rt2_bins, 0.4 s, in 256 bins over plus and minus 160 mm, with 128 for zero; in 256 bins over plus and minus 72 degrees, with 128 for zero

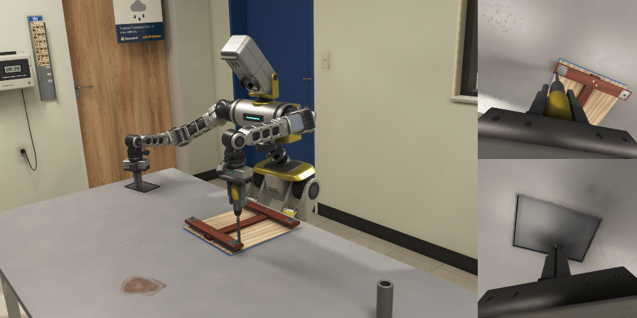R 421 -457 785, 0 0 -100, -53 85 0, 2. L 574 344 939, 1 0 -100, 0 -100 0, 34. Base. Camera 1623 1411 1529, -68 -68 -29, -70 72 -5

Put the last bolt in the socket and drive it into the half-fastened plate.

0 129 166 146 140 121 172 255 127 125 143 128 128 128 255 128 128 128
